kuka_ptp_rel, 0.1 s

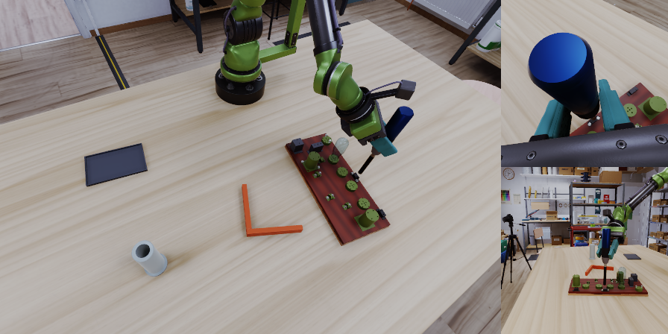R joints 3 20 -4 113 61 51 53, 480 92 168, 47 60 -64, 79 -61 0, 37. Camera 622 -380 588, -45 34 -83, 52 85 7

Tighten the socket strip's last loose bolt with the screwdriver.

PTP_REL {A1 0.22, A2 -0.16, A3 0.12, A4 1.02, A5 0.84, A6 -0.21, A7 -1.17}
GRIP(0.6)
